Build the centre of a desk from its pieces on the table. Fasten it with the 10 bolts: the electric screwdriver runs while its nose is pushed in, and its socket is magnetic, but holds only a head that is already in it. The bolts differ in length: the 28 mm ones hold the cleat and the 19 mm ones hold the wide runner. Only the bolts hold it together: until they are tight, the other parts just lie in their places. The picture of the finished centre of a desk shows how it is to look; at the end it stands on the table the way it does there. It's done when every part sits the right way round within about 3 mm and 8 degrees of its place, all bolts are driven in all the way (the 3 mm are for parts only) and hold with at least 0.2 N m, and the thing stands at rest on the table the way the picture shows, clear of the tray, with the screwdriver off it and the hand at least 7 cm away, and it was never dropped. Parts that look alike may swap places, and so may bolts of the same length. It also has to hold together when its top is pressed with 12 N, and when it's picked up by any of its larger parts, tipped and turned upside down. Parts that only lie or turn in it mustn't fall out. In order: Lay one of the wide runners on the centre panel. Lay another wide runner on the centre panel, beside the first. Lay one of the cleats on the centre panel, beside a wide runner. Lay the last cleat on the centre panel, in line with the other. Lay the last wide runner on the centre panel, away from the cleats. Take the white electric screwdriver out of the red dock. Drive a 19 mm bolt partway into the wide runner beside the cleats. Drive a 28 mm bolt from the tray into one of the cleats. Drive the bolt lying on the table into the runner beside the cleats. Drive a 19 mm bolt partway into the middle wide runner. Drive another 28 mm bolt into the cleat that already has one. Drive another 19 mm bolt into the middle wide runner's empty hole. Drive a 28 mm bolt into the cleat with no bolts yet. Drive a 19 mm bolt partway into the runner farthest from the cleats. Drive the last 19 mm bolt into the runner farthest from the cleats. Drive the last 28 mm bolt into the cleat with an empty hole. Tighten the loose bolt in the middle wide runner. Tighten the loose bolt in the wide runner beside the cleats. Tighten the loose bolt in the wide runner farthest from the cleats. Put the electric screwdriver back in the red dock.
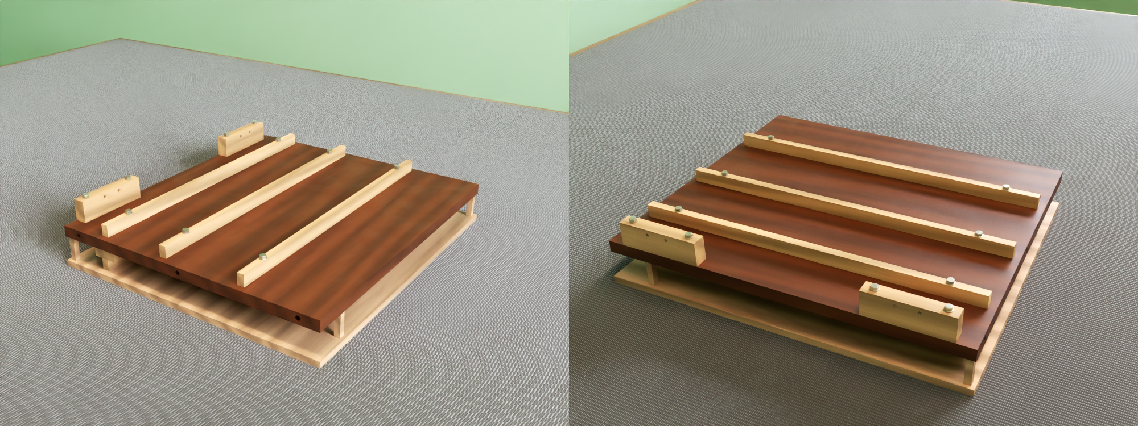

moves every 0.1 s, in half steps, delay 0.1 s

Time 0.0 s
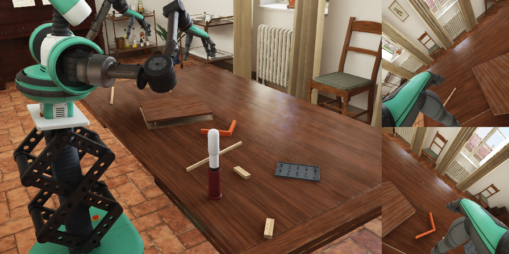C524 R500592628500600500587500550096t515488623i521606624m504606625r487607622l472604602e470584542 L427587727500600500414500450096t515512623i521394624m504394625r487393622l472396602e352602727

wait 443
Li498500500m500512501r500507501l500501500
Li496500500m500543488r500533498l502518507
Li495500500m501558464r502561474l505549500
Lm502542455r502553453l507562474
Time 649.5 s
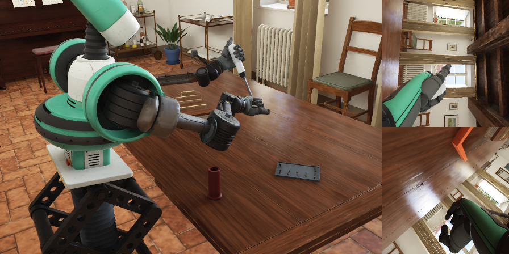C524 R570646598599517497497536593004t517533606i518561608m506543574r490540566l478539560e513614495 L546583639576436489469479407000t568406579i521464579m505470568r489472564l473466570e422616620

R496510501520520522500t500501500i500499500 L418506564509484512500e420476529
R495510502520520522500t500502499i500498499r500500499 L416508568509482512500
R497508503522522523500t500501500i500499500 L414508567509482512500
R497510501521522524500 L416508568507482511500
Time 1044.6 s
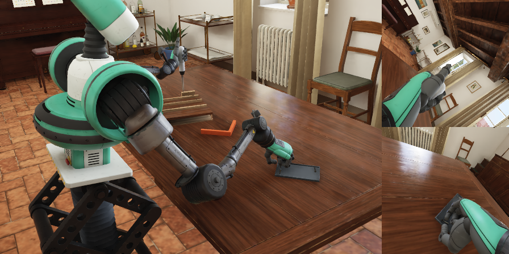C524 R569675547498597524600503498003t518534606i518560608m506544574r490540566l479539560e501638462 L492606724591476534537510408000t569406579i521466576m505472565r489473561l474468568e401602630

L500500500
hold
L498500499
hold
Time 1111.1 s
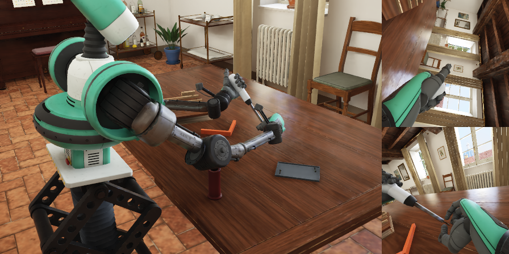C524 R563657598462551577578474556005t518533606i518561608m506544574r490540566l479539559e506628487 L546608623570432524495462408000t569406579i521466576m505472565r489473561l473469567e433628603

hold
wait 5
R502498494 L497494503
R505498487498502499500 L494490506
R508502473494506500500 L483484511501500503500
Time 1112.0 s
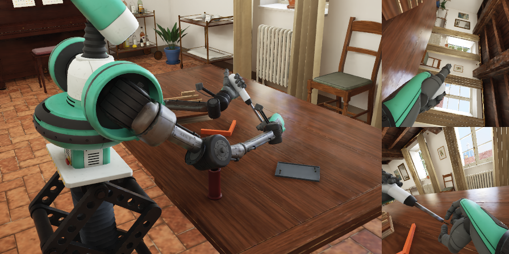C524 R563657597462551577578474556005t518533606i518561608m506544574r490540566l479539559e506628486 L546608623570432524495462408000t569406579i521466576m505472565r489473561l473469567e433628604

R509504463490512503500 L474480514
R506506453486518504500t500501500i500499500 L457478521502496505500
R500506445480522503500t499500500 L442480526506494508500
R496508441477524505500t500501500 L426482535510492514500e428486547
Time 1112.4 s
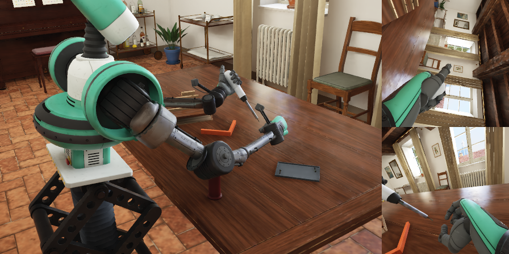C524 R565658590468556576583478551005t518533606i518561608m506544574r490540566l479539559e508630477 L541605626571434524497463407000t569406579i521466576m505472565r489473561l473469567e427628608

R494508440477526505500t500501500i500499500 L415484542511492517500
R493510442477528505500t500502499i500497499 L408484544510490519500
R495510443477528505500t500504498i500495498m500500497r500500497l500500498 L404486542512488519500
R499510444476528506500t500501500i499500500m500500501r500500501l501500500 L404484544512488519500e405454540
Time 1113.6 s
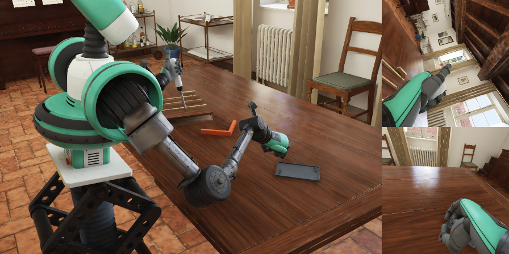C524 R566666553499588548600501500003t518534606i518560608m506544574r490540566l478539560e502636454 L484600652588462528527492404000t569406579i521466576m505472565r489473561l473469567e372594626

R502512448475528506500 L408494544512488519500
R502516452477526505500 L416496540511490517500
R502520458479522505500 L427502538509492516500e476432479
R501526468485516505500e502498505 L445510529507492511500
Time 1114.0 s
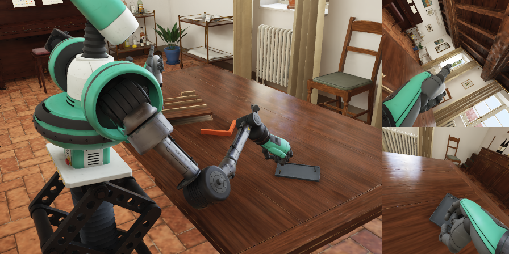C524 R567669542505595532598502480003t518534606i518560608m506544574r490540566l478539560e502636455 L465600661590471532534505406000t569406579i521466576m505472565r489473561l473469567e364571623

R501524479490510503500 L464514519504494506500
R498526487 L483522511501498504500
R501510498 L496508505
R500508500
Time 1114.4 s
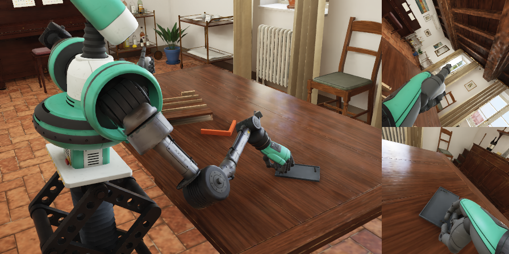C524 R567674536505597524596502472003t518534606i518560608m506544574r490540566l478539560e502636455 L457603665591475534537510408000t569406579i521466576m505472565r489473561l473469567e362566621

hold
hold
hold
hold
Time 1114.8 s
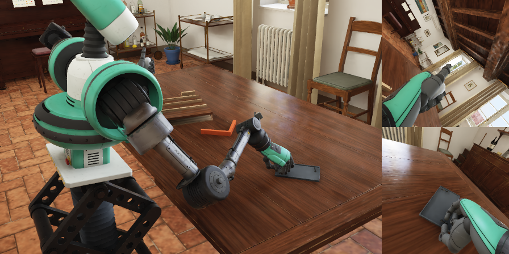C524 R567675536505597524596502472003t518534606i518560608m506544574r490540566l478539560e502636455 L457604665591475534537510408000t569406579i521466576m505472565r489473561l473469567e362567621

hold
hold
hold
hold
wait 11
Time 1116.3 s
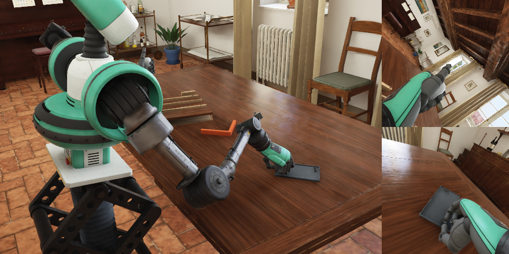C524 R567675536505597524596502472003t518534606i518560608m506544574r490540566l478539560e502636455 L457604665591475534537510408000t569406579i521466576m505472565r489473561l473469567e362567621

hold
hold
hold
hold
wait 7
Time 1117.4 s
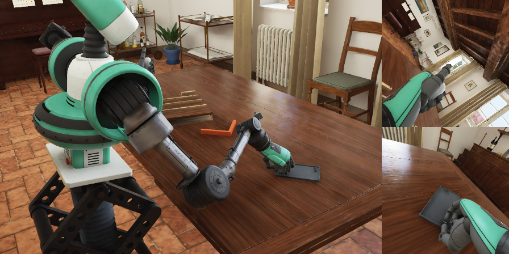C524 R567675536505597524596502472003t518534606i518560608m506544574r490540566l478539560e502636455 L457604665591475534537510408000t569406579i521466576m505472565r489473561l473469567e362567621

hold
hold
hold
hold
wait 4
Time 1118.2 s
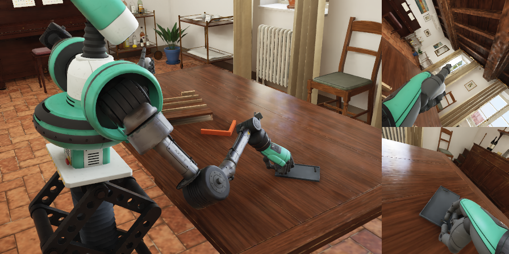C524 R567675536505597524596502472003t518534606i518560608m506544574r490540566l478539560e502636455 L457604665591475534537510408000t569406579i521466576m505472565r489473561l473469567e362567621

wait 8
L500500500
L499504502
L497506501
L497504501
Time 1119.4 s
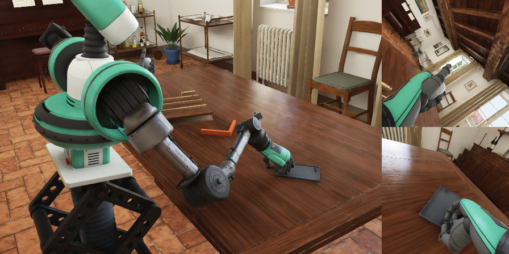C524 R567675536505597524596502472003t518534606i518560608m506544574r490540566l478539560e502636455 L457605666591475534537510408000t569406579i521466576m505472565r489473561l473469567e362567621

L499500502
hold
hold
hold
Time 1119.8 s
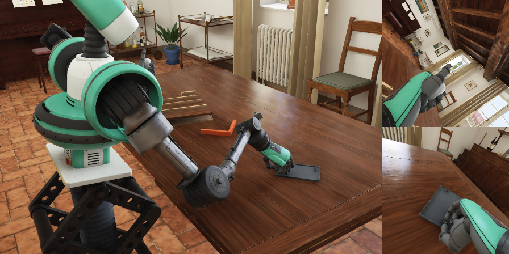C524 R567675536505597524596502472003t518534606i518560608m506544574r490540566l478539560e502636455 L457605666591475534537510408000t569406579i521466576m505472565r489473561l473469567e362568622

hold
hold
hold
hold
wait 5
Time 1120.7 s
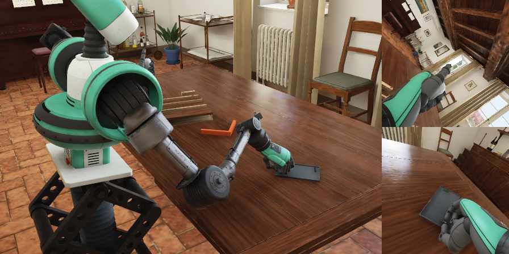C524 R567675536505597524596502472003t518534606i518560608m506544574r490540566l478539560e502636455 L457605666591475534537510408000t569406579i521466576m505472565r489473561l473469567e362568622

hold
hold
hold
hold
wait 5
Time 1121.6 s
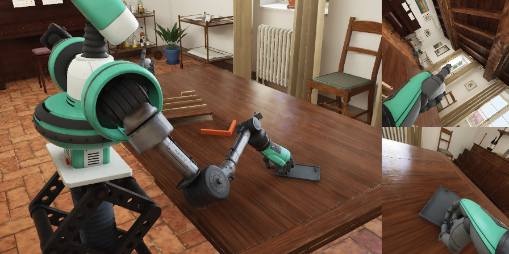C524 R567675536505597524596502472003t518534606i518560608m506544574r490540566l478539560e502636455 L457605666591475534537510408000t569406579i521466576m505472565r489473561l473469567e362568622

hold
hold
hold
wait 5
L501500498
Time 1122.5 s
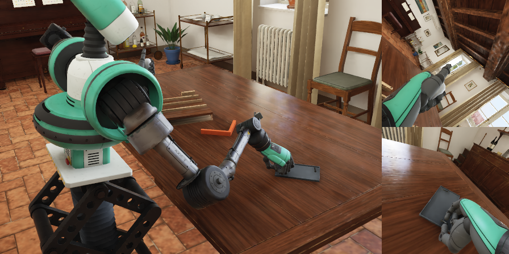C524 R567675536505597524596502472003t518534606i518560608m506544574r490540566l478539560e502636455 L457605666591475534537510408000t569406579i521466576m505472565r489473561l473469567e362568622

L501502498
L498506499
L498506499
L499506497
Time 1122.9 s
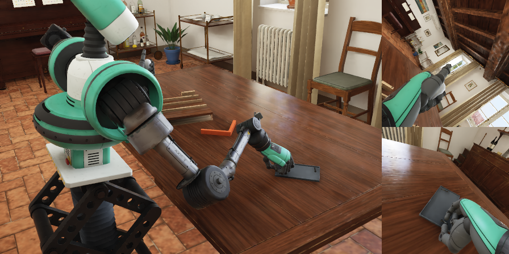C524 R567675536505597524596502472003t518534606i518560608m506544574r490540566l478539560e502636455 L456607666591475534537510408000t569406579i521466576m505472565r489473561l473469567e362568622

L501506496
L501504496
L502500494
hold
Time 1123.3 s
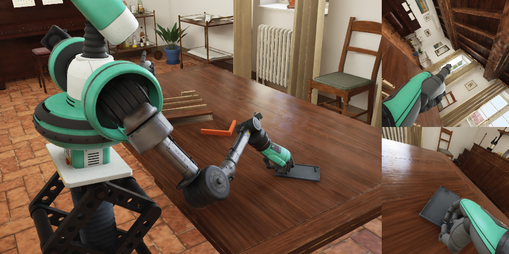C524 R567675536505597524596502472003t518534606i518560608m506544574r490540566l478539560e502636455 L457608666591475534537510408000t569406579i521466576m505472565r489473561l473469567e362570622

L501500498
hold
L498500499
L498500499
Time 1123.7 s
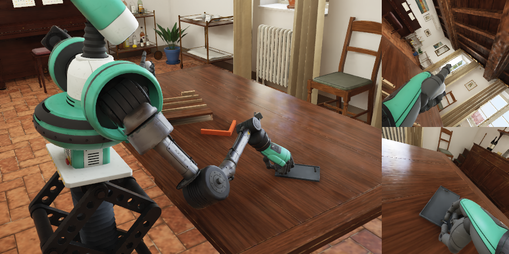C524 R567675536505597524596502472003t518534606i518560608m506544574r490540566l478539560e502636455 L457608665591475534537510408000t569406579i521466576m505472565r489473561l473469567e363570622

L498502499
hold
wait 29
L501496498
L503494499
